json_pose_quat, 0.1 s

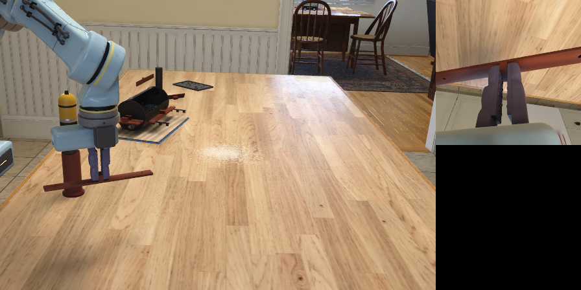R 598 -346 139, 0 0 -100, 88 48 0, 7. Base. Camera 822 -1148 488, -3 94 -34, 100 4 3
{"arm": {"position": [0.598, -0.346, 0.139], "rotation": [0.001, 0.511, 0.859, -0.001], "gripper": 0.007}, "base": [0.000, 0.000, 0.000]}

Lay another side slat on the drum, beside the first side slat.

{"arm": {"position": [0.603, -0.340, 0.149], "rotation": [0.001, 0.620, 0.785, 0.000], "gripper": 0.005}}
